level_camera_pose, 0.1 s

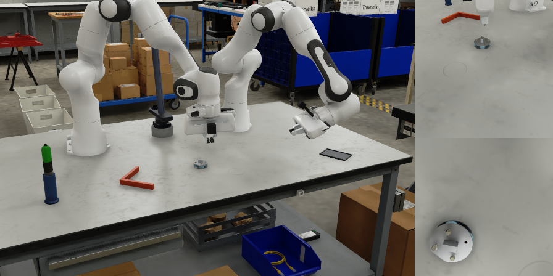R 16 641 1765, 4 100 5, 98 -5 17, 6. L 353 621 1815, -91 39 -14, -15 0 99, 10. Camera 749, 0 34 94, 100 -1 0
R504660691504600505598495517006 L588655704409539486485500599010

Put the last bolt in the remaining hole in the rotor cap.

R504662691500600504595499532000
